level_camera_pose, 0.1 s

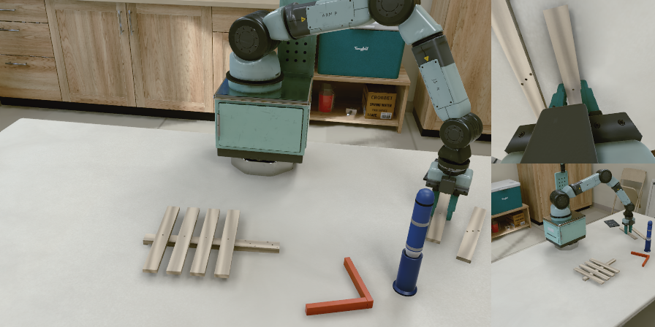R 497 664 989, 0 100 0, -89 0 46, 30. Camera 682, 1 47 88, 100 -1 0
R624666497500600500411500546030

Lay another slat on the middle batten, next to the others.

R623660496500600500411500546000
